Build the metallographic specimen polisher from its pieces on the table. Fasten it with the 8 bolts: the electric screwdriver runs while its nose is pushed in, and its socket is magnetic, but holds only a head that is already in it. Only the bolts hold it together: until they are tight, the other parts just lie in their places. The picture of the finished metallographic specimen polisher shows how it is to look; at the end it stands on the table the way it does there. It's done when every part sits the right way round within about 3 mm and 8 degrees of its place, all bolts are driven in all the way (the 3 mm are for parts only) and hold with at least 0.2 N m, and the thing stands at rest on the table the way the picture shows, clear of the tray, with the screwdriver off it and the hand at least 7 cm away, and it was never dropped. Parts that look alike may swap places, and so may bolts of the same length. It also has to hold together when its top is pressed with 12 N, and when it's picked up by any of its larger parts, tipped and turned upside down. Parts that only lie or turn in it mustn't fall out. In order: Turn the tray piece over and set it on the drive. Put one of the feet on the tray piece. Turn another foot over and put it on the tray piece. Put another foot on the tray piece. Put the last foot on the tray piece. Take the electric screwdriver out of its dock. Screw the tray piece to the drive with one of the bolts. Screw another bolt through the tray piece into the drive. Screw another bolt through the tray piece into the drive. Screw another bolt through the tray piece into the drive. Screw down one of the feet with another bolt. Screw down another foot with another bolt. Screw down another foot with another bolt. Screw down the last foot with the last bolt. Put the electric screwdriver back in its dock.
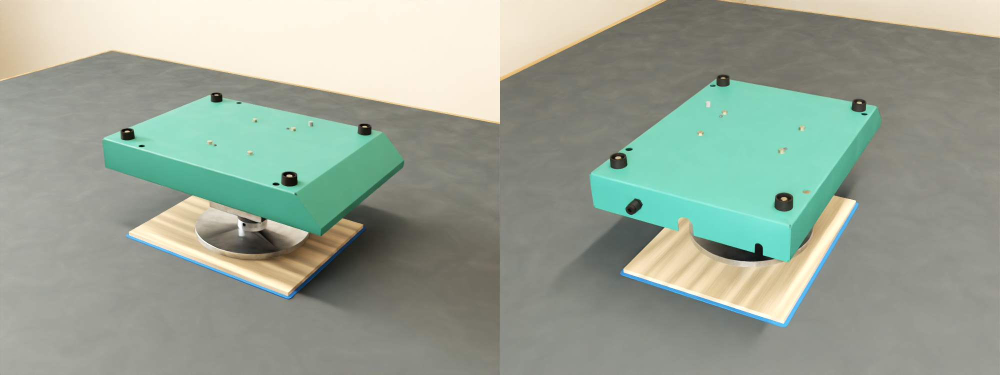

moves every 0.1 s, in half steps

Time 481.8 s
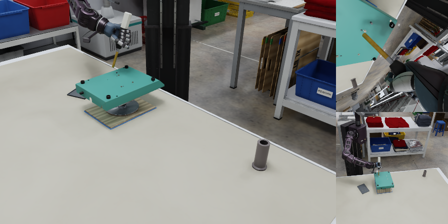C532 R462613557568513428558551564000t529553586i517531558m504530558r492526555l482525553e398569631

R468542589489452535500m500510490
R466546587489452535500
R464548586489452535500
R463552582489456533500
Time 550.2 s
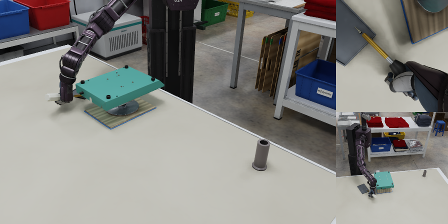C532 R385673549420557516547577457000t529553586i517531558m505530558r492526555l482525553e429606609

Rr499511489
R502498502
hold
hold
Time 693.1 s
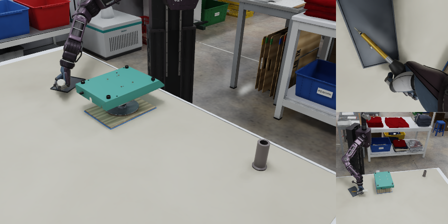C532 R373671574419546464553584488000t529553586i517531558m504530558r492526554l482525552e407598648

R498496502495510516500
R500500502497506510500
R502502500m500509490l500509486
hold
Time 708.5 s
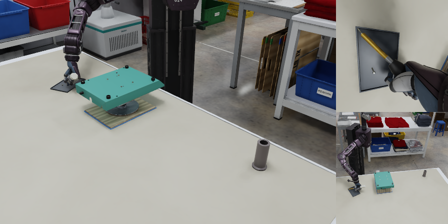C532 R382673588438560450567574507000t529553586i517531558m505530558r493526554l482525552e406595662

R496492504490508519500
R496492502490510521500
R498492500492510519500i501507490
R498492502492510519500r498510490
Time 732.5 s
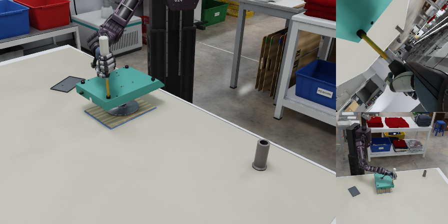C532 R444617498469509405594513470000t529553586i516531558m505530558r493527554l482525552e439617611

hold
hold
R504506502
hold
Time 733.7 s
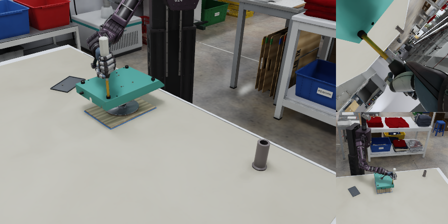C532 R444617498468509405594513470000t529553586i517531558m505530558r493526554l482525551e439618611

hold
R504506502
hold
hold
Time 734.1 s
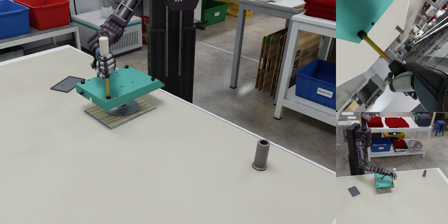C532 R444617498469509405594513470000t529553586i517531558m505530558r493526554l482525552e439618611

hold
R504508502r498511491
hold
hold
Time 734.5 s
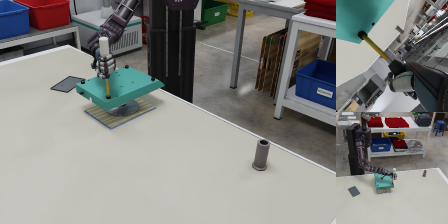C532 R444618498469508405594513470000t529553586i517531558m505530558r492527555l482526552e439618611

hold
R504506500
Rr499510490
Re484492505
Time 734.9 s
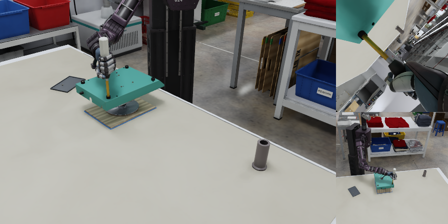C532 R444618498469509405594513470000t529553586i517531558m505530558r492527554l482526552e439618611

R504498502
R504488502
R504482502i500508491
R504478502
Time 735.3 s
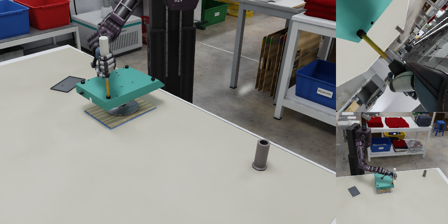C532 R444617498469509405594513470000t529553586i517531558m505530558r492527554l482526552e436616612

R502476504
R502488504
hold
hold
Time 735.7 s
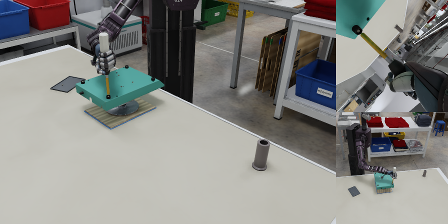C532 R444614498468508405594513470000t529554586i516531558m505530558r492527554l482526552e436615611

hold
Ri501508490
Rr500510490
hold
hold
Rl500508487
hold
Rr499510490
Ri502508491
Rm499509490
hold
Rr498510490
hold
Rm500510491
Ri501508491
hold
hold
hold
hold
hold
Ri500508491
Rr499511490
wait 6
Ri501508491m500510492
hold
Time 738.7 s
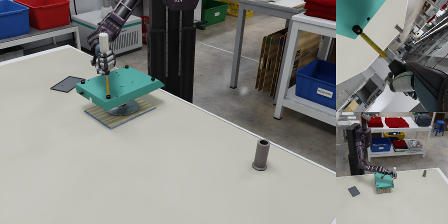C532 R444614498468508405594513470000t529554586i516531558m505530558r492526554l482525552e436615611

hold
Rr500511490
Rm500510491
hold
hold
hold
Ri502507490r498511490
hold
hold
hold
Ri501508491
hold
hold
hold
Rm499510491
hold
hold
Ri500508491
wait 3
Rm500510491
R502494504502498500500
R507484509508494501500i501508491
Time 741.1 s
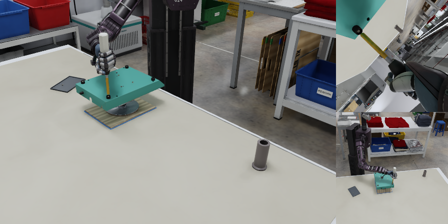C532 R444614498469509405595513471000t529553586i516531558m504530558r492526554l482525552e436615611

R516474519514488503500
R525470534523476506500l501508487
R533468549529464509500
R534462567523452506500
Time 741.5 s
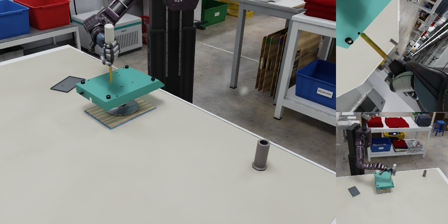C532 R449609504484521404597520488000t529553586i516531558m504530558r492526554l482526552e429609612

R523456574508450499500
R490448563483466493500
R456452542469490489500
R427474519471516493500e500530540
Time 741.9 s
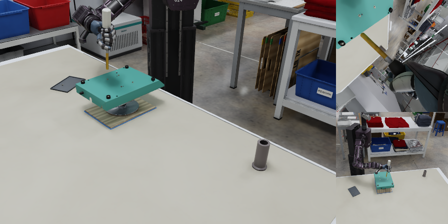C532 R448599516507513401598518509000t529553586i516531558m504530558r492526554l482526552e422608619

R414496502480534500500
R407514498488542505500m500510491l500508487
R406526501495542509500i502508491
R406534507501542512500
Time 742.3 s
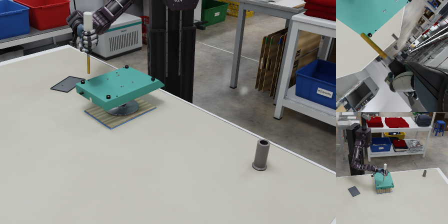C532 R425603517477503403595521478000t529553586i517531558m505530558r492526554l482526552e422612626

R411538510507542513500
R415542516511542513500
R418548522515540515500
R420552527520538516500
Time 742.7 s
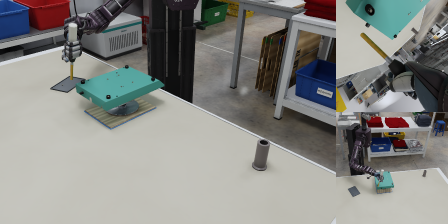C532 R406613520450507414583534455000t530553586i517531558m505530558r492526554l482526552e419612632

R424556531522536516500i501508491r499511491
R427558537523534514500
R432556542525534514500
R436558546529532513500
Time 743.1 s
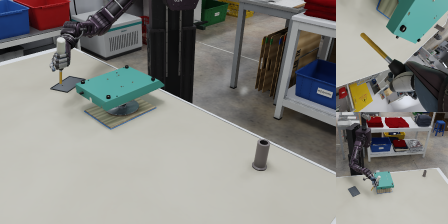C532 R390625529430515430566551445000t530553586i517531558m505530558r492527554l482526552e421615634

R440560550529530513500
R445562555531530513500
R449562559533528513500i500508491
R451562563535528511500
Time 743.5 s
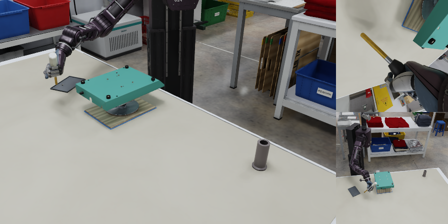C532 R378639541416521449549569447000t529553586i517531558m505530558r492527554l482526552e423618636

R458562564535526511500
R464562566535526509500e491492509
R466562567535526509500r499510490e463464513
R468562569535526509500e454450506
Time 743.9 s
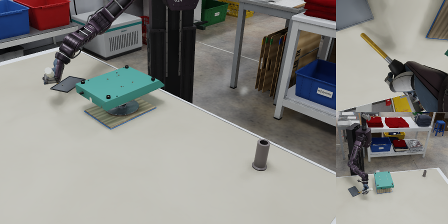C532 R370653555407524472535584459000t529554586i516531558m505530558r492527554l482526552e420616638

R472560569535524507500l499508487e468458497
R477552560531520505500e483474489
R484544548522516504500i501508490e495488488
R492536527512508501500l500508487e501496486
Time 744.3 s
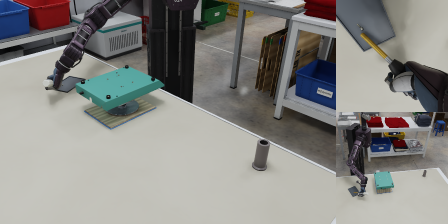C532 R365663567404524488526592471000t529554586i516531558m505530558r492527554l481525552e416610637

R499526508504502500500
R502512502
Re500496496
hold
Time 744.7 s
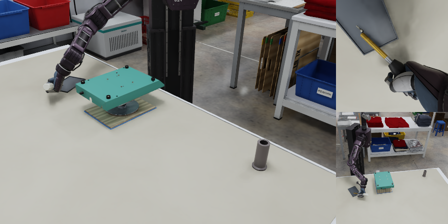C532 R365667568403524490526593472000t529554586i516531558m505530558r492526554l481525552e417610636

R502498500500500498500i502508491
R504498500
hold
R502496502
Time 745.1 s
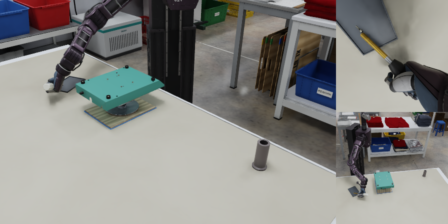C532 R365667567404524490526593473000t530553586i517531558m505530558r492526554l481525552e417610636

hold
Ri501508491
Rl501508487
hold
hold
Rm500509490
hold
hold
Ri500508491
Rm500510491
hold
hold
Rl500508487
Ri501508491
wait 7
Rr498511491
Rm500510492
hold
hold
hold
hold
Ri502508491
hold
Rr499511490
R500498504
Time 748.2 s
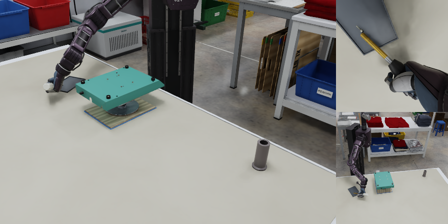C532 R365667568404524490526592472000t530553586i517531558m505530558r492527554l482526552e416610636

R493500509e490490503
R491502511498498498500i501508491m499510491
R495504509e492490501
R502502504
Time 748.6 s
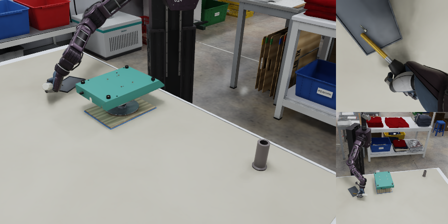C532 R363668569404525489527592472000t530553586i517531558m504530558r492527554l482526552e415608637

R508500501e495490494
R512500501
R512498501e493490495
R510496495
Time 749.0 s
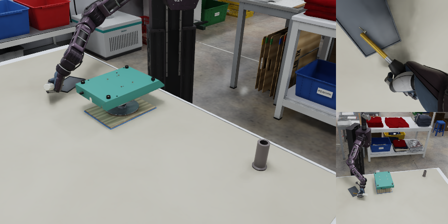C532 R364668569404525489527592472000t530553586i517531558m504530558r492526554l482526552e414606636

R507492487500498500500i500508491m500510491
R517492486500492500500
R535494491498482498500l499508487
R536496497498480498500
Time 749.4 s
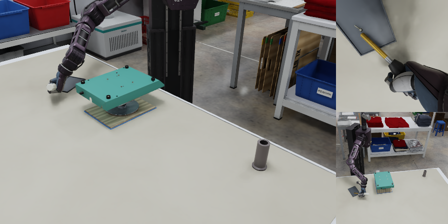C532 R368668566405525482529592474000t529554586i516531558m504530558r492527554l482526552e413605637

R520498500r499511490
Ri501508491l500508487
hold
hold
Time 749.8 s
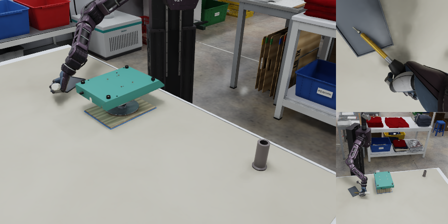C532 R371668566406525478530592475000t529554586i516531558m504530558r492527554l481525552e413605638

R502496502
hold
hold
hold
hold
hold
Ri502508491
Rl501508487
Rm501510491
hold
hold
Ri501508491
hold
Rm499510491l500508487
hold
hold
hold
Ri500508491
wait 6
Ri501508491
hold
R508496499502492500500
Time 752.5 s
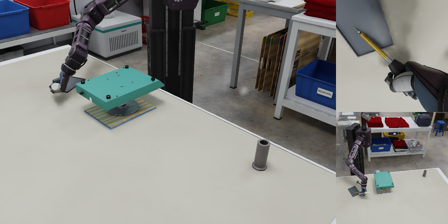C532 R370668566406525478530592475000t529554586i516531558m505530558r492527554l482526552e413605638

R518492496502482500500
R524492498500474500500
R528496501500468500500
R533500507500464500500e480470522
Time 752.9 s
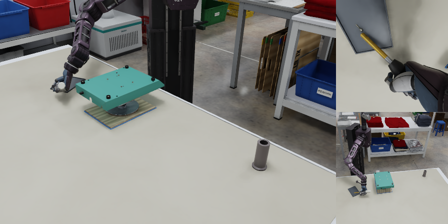C532 R375667565411524462533592481000t529554586i516531558m505530558r492527554l482526552e410601642

R533500509500462498500
R531500511502464498500l499508487
R529502511502466500500i502508491
R523504510500476500500
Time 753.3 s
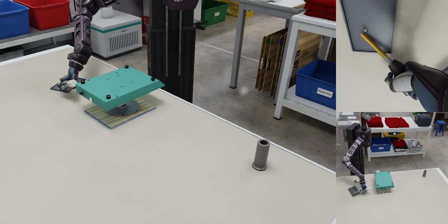C532 R382667567424524439537593491000t529554586i517531558m505530558r492527554l481525552e406595647

R515504509l500508487e501508514
R513502509e508522519
R517500511e512528525
R519498514e515530529
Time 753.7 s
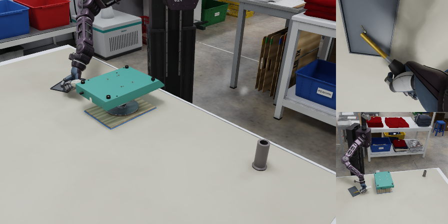C532 R385668568427524436537593492000t530553586i517531558m505530558r492527554l481525552e408599652

R516498517i501508491e515530533
R513496511
R510494501
R520494498500492500500
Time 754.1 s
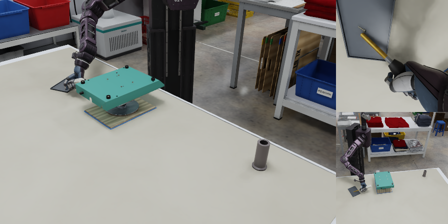C532 R387668570427524436537593492000t530553586i517531558m505530558r492527554l481525552e410603656

R531494505500480500500
R537496515502472498500e494488525
R538498521502466498500i500508491
R538498523500464500500e495484533
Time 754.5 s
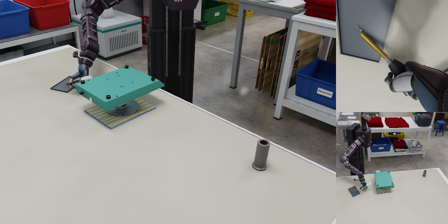C532 R394667572440525424538592500000t529553586i517531558m505530558r492527554l481525552e409601661

R538496525500462500500l501508487
R537498529500464500500e495476529
R533498529500466500500
R524498522500476498500e493480515
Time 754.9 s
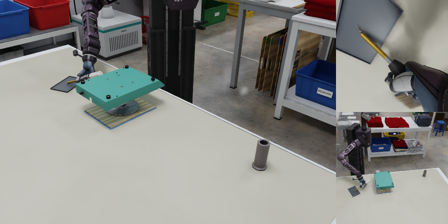C532 R402667577460524412537593508000t529554586i516531558m505530558r492527554l482526552e408596668

hold
hold
Ri501508491l500508487
hold
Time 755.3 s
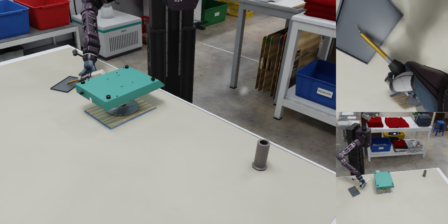C532 R404667579467524409536592511000t529554586i516531558m505530558r492527554l482526552e408595669

hold
hold
hold
hold
Ri502508490
hold
hold
Rr498511491
hold
Ri501508491
hold
hold
hold
hold
hold
hold
Rr499511490
hold
Ri500508491m500510491
hold
hold
hold
hold
Ri501508491
hold
hold
hold
hold
Rl499508487
Rr499511490
hold
Rl500508487
hold
Ri502508491
hold
hold
hold
Ri501508491
hold
hold
Rl501508487
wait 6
Ri500508491l500508487
hold
hold
R502494500502500502500
R502484498504500502500i501508491
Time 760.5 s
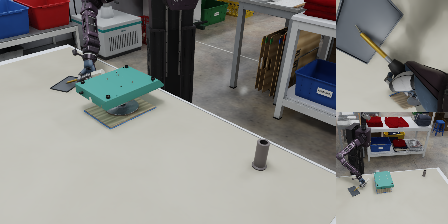C532 R404667579466524409536593511000t529554586i516531558m505530558r492527554l482526552e407595669

R499478492509502505500e498494496
R494488482519508512500e502512482
R490500473530514515500e502522452
R482508461540522516500
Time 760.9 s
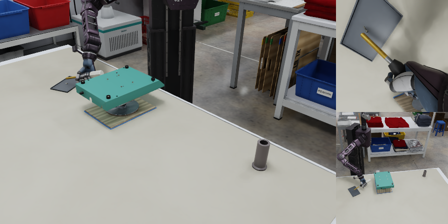C532 R402664577461530413531593519000t529554586i516531558m505530558r492527554l482526552e408597664

R474508460541530510500
R465504467533536491500
R466502481521538468500
R471502493508534455500
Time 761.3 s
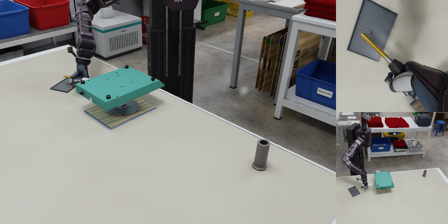C532 R395667570445550434537586534000t529554586i516531558m505530558r492526554l482526552e406596647

R478502498500528452500
R484504501496520456500
R490508501497512466500
R498518502498506482500
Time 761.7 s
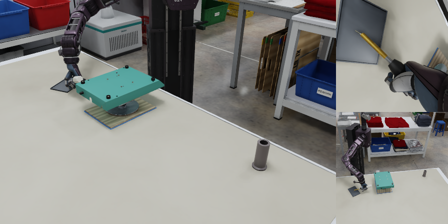C532 R391669570453567443569569524000t529554586i516531558m505530558r492526554l482526552e407597646

R502522502
Ri502508491
hold
hold
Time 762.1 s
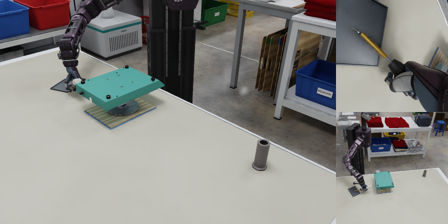C532 R390673570455569443572565523000t530553586i517531558m505530558r492526554l482526552e408599646

hold
Ri501508491
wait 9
Rr498511491
hold
hold
Ri500508491
hold
hold
Ri501508491
Rm499510491r499511490
hold
hold
hold
hold
hold
hold
hold
R504498502m500510491
R505498510
R506498518i502508491
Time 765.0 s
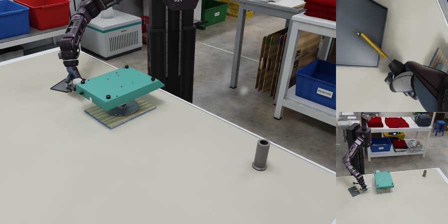C532 R391673570455569444572565523000t529554586i516531558m504530558r492526554l482526552e408599646

R506500518498498500500
R505504514
R501504506
R494500497
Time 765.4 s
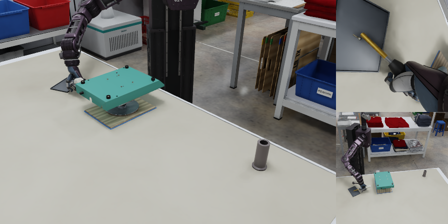C532 R391674573455569442572566523000t529553586i517531558m504530558r492526554l482526552e408599649

R491498493i501508491
R489498493m500510491
R491498495r499511491
R495496494
